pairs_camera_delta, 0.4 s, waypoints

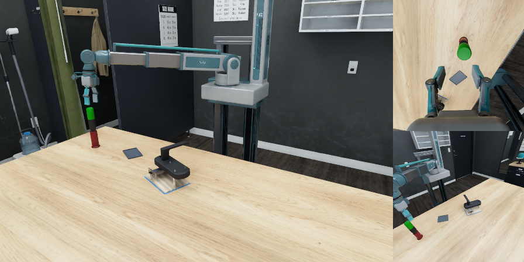R -557 -157 1419, -5 95 31, 25 -29 92, 58. Base. Camera 1378, -2 -93 -35

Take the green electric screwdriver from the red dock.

position x=-23 y=+7 z=+23 rotation rx=+2.5 ry=+3.4 rz=-2.8 | base forward=+0 left=+0 turn_left=+0.0
